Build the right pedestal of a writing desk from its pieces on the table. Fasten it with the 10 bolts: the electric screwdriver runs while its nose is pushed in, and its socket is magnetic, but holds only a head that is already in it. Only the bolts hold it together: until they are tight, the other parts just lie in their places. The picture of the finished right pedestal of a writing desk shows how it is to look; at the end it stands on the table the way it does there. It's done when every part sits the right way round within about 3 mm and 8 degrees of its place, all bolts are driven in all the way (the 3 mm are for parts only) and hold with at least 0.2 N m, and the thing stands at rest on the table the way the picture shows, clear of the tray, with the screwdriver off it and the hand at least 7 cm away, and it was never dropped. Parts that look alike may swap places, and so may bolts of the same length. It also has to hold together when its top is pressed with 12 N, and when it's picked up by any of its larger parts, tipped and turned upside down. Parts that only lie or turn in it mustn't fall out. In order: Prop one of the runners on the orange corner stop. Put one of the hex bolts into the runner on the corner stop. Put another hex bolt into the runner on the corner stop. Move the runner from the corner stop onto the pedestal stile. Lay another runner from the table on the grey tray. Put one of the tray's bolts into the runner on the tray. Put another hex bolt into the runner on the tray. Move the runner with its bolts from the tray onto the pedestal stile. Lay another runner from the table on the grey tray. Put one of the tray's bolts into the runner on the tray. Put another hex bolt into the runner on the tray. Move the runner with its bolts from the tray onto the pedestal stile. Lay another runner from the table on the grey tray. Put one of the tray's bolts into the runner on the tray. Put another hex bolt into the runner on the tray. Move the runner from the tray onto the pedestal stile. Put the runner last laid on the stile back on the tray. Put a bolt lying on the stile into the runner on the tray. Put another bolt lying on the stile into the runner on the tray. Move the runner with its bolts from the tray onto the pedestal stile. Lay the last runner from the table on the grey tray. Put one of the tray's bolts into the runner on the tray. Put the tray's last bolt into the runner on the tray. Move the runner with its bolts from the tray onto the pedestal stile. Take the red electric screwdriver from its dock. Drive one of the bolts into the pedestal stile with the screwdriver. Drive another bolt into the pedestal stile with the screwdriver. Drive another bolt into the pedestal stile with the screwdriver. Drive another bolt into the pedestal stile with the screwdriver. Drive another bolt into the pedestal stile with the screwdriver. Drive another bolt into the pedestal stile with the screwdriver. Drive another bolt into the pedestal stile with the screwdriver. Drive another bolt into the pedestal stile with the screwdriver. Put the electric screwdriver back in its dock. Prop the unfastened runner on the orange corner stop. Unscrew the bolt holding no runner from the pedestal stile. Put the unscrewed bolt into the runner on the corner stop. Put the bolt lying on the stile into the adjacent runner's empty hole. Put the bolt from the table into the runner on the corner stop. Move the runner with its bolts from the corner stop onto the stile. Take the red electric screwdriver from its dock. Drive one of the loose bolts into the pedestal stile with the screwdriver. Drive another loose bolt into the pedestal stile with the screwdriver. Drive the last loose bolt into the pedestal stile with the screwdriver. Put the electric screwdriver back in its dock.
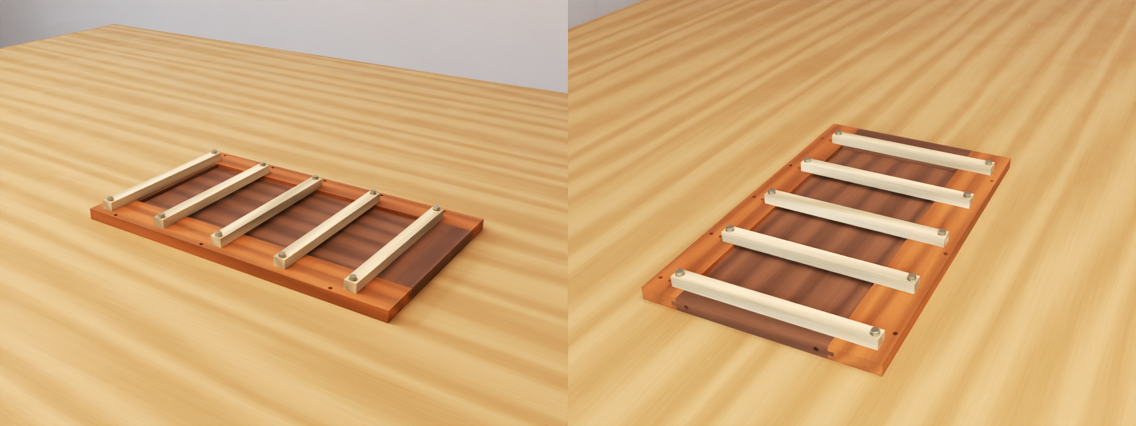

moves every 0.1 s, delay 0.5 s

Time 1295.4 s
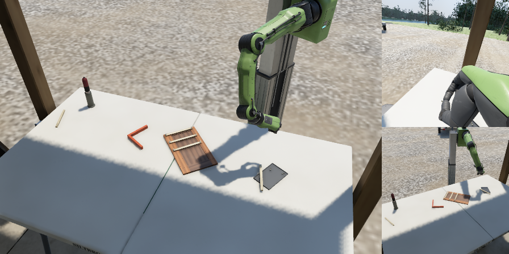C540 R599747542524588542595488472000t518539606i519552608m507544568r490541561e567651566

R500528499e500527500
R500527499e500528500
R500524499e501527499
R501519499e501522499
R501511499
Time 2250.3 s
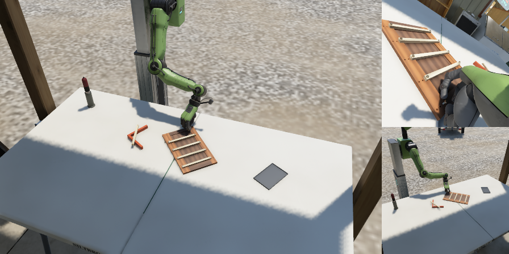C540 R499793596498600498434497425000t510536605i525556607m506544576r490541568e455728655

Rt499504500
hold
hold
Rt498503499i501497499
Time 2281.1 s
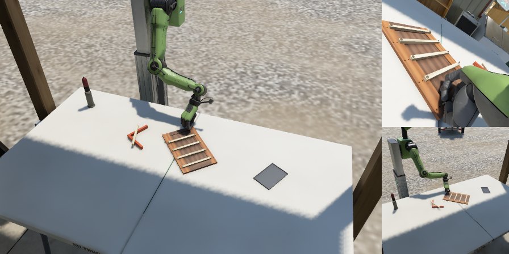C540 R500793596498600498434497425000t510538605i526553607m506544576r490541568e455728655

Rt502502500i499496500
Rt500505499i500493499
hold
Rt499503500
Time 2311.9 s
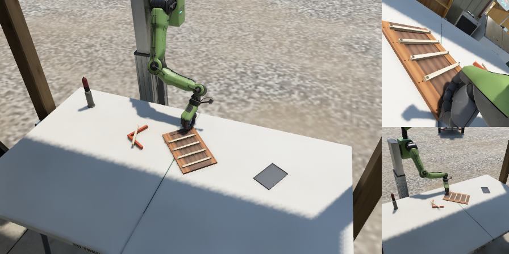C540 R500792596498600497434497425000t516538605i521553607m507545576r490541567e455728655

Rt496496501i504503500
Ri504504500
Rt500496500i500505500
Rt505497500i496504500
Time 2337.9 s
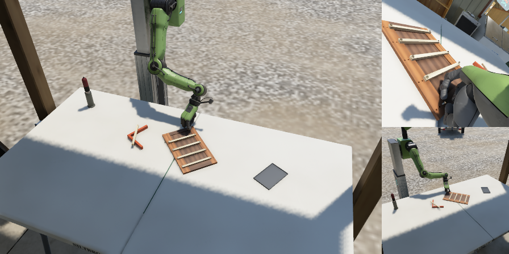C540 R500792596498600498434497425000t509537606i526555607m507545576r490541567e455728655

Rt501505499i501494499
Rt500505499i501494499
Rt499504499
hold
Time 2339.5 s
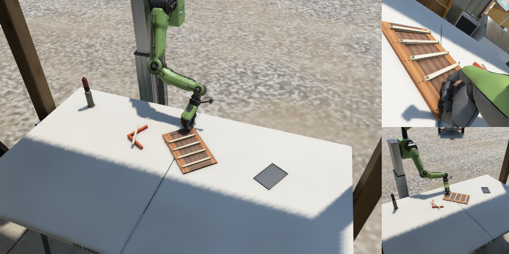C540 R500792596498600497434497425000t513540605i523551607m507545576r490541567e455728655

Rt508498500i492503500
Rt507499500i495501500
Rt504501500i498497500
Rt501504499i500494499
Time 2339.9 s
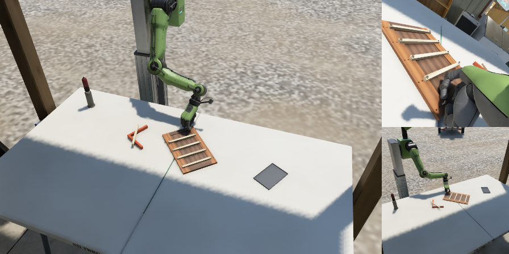C540 R500792596498600498434497425000t510536606i526556608m507545576r490541567e455728655

Rt500506499i501493499
Rt499505499
hold
Rt499503499
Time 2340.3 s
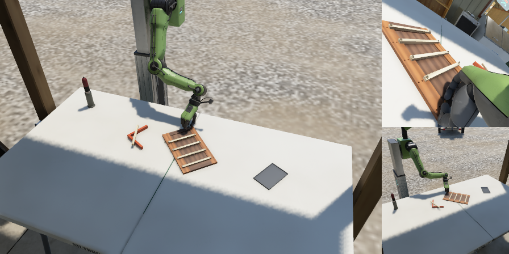C540 R500792596498600498434497425002t518534606i519558608m507545576r490541567e455728655

Rt498503499i501496498
Rt497503499i502496499
Rt497503499
Rt498504499i502496499
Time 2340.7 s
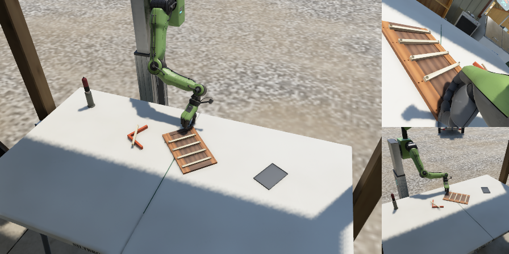C540 R500792596498600497434497425000t518537606i519554608m507545576r490541567e455727655

Rt499504499
Ri501496498
Rt497499501i502500500
Rt496496501i504503500
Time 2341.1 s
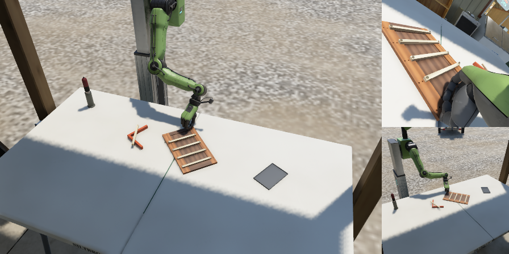C540 R500792596498600497434497425000t515538605i521553608m507545576r490541567e455727655

Ri503504500
Rt500496500i500505500
Rt505497500i496504500
Rt508497500i493504500
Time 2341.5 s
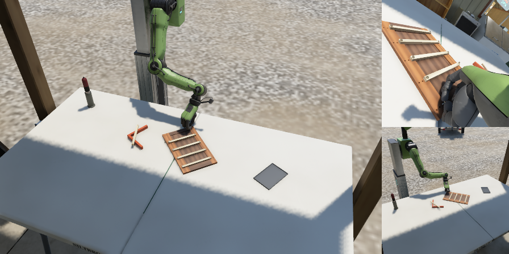C540 R500792596498600497434497425000t512540605i524551607m507545576r490541567e455728655

Rt507499500i493501500
Ri496499499
Rt501503499i499495499
Rt501505499i501493499
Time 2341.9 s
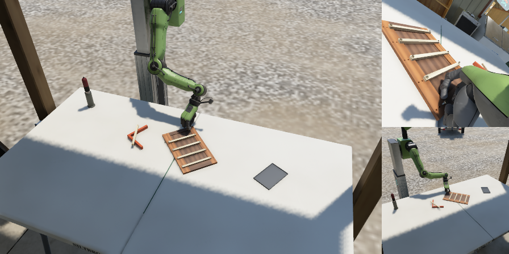C540 R500792596498600498434497425001t511535606i525557608m507545576r490541567e455728655

Rt500505499
Rt499504499
hold
Rt498503499i501496499
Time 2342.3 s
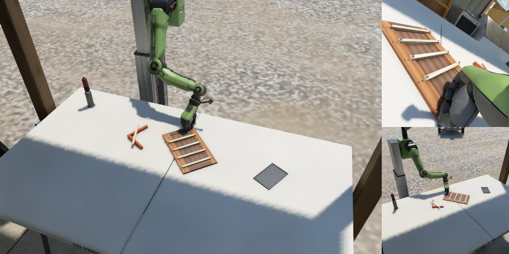C540 R500792596498600498434497425001t518535606i519557607m507545576r490541567e455728655

Rt498503499i502496499
Rt498503499
Rt498504500i502496499
Ri502496499
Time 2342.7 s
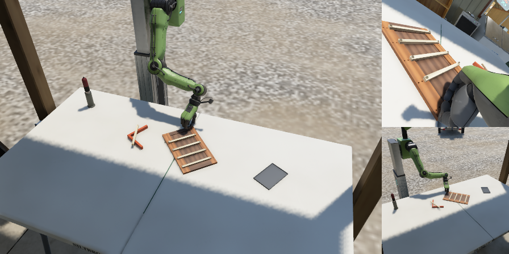C540 R500792596498600497434497425000t517537606i519554608m507545576r490541567e455727655

Rt499503500
Rt498499501i502499500
Rt496497501i503502500
Rt496496501i503504500
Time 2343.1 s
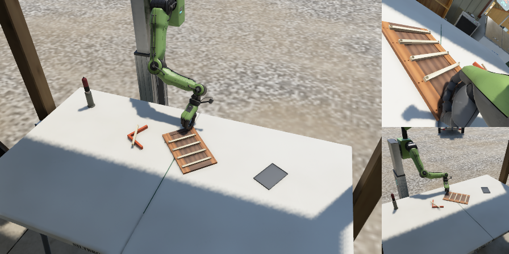C540 R500792596498600497434497425000t514539605i521553608m507545576r490541567e455727655

Rt499496500i502504500
Rt504497500i498504500
Rt508497500i494504500
Rt508498500i492503500
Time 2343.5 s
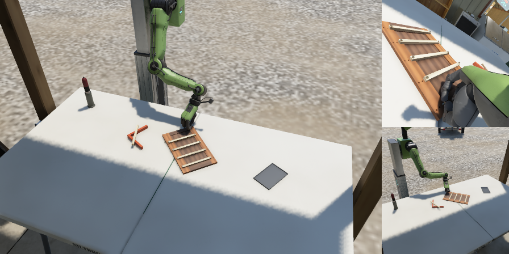C540 R500792596498600497434497425000t511539606i525552608m507545576r490541567e455728655

Rt505499499i495500499
Rt502502499i498496499
Rt501504499i501494499
Rt501505499i501494499
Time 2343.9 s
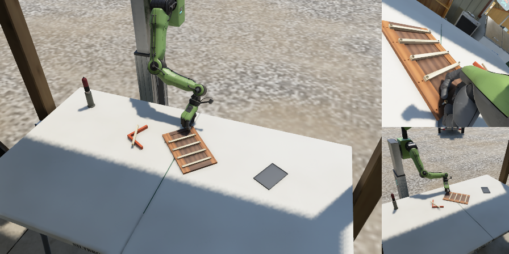C540 R500792596498600498434497425001t513535606i524557608m507545576r490541567e455728655

Rt499504500
Ri500496499
Rt498503499i501496499
Rt498503499
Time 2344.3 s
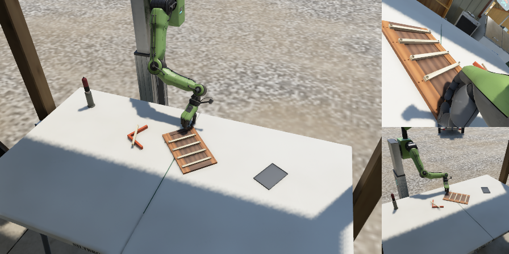C540 R500792596498600498434497425000t518536605i519555607m507545576r490541567e455728655

Rt497503499i502496499
Rt497504499i502496499
Ri502496499
hold
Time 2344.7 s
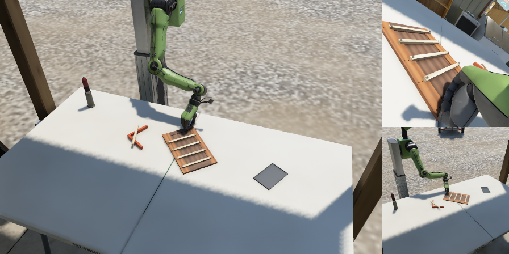C540 R500792596498600497434497425000t517538606i519554608m507545576r490541567e455727655

Rt499503499
Rt497498501i503502500
Rt495496501i504505501
Rt497496501
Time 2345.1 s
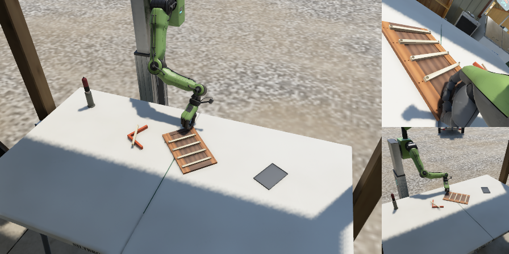C540 R500792596498600497434497425000t514539605i522552608m507545576r490541567e455727655

Rt501497500i500504500
Rt506497500i495504500
Rt508497500i492503500
R500499500t507499500
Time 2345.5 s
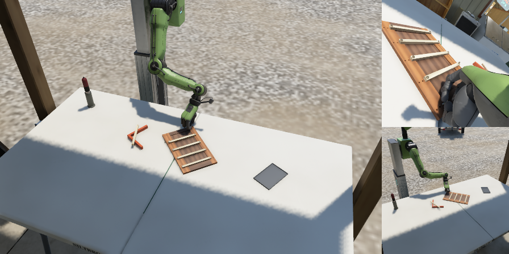C540 R500792596498600498434497425000t511538606i525553608m507545576r490541567e455728655

Rt503501499i497498499
Rt501504499i500495499
Rt500505499i501493499
hold
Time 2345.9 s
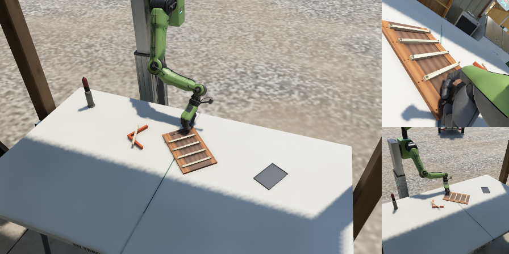C540 R500792596498600498434497425002t515534606i522558608m507545576r490541567e455728655

Rt499503500
Rt499503499
Rt498503499i501496498
Rt498503499i502497499
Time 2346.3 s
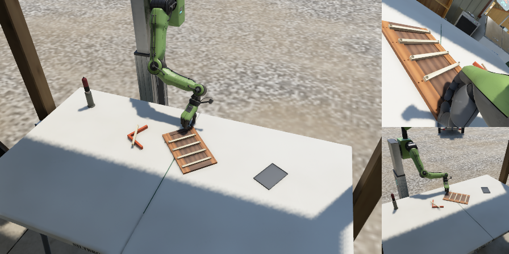C540 R500792596498600497434497425000t518537605i519555607m507545576r490541567e455727655

Rt498503500i503496499
Rt498504500
hold
Ri500497498
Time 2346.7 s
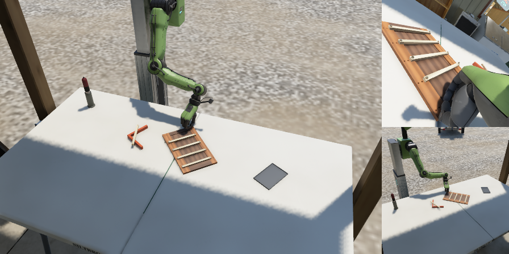C540 R500792596498600497434496425000t517538605i519553608m507545576r490541567e455727655

Rt498499501i502500500
Rt496496500i504503500
hold
Rt500496500i501504500
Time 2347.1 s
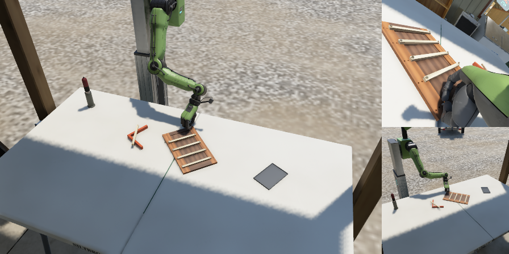C540 R500792596498600497434496425000t513540605i523552608m507545576r490541567e455727655

Rt504497500i496504500
Rt508497500i493504500
Rt508498500i493502500
Rt505500500i496499500
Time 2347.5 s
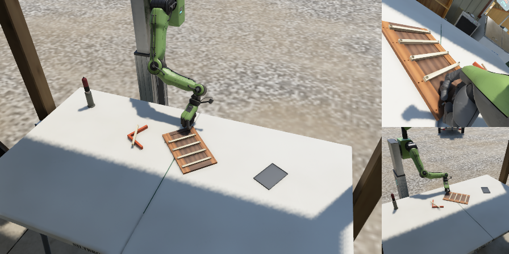C540 R500792596498600497434497425000t510537606i526554608m507545576r490541567e455728655

Rt502503500i499496499
Rt500505499i500494499
Rt499505499i501494499
hold
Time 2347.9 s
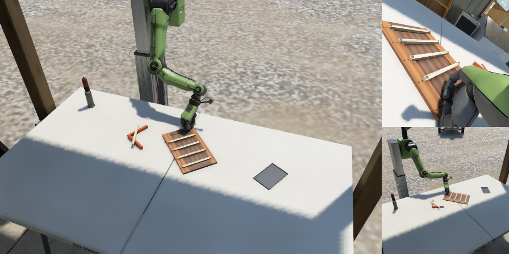C540 R500792596498600497434497425003t517534606i520559608m507545576r490541567e455728655

Rt499503499
Rt498503499
Rt498503499i502497498
Rt498503499
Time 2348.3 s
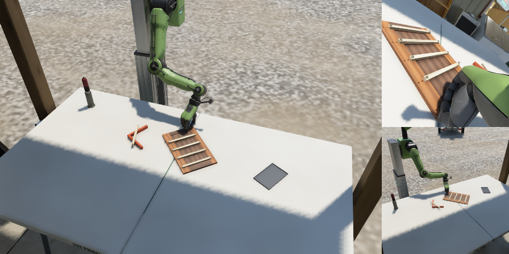C540 R500792596498600497434497425000t518537605i519555607m507545576r490541567e455728655

Rt498504499i502496499
Rt498504499i501496499
Ri501496499
Rt498500501i502499500
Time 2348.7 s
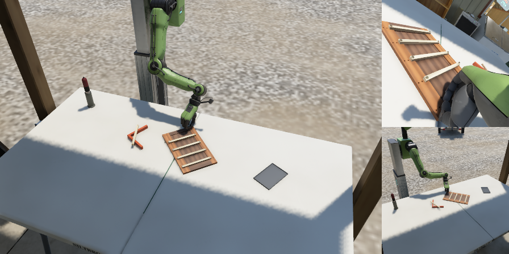C540 R500792596498600497434497425000t516538605i520553608m507545576r490541567e455727655

Rt497498501i503502500
Rt495496501i503504500
Rt498496500i502504500
Rt502497500i498504500
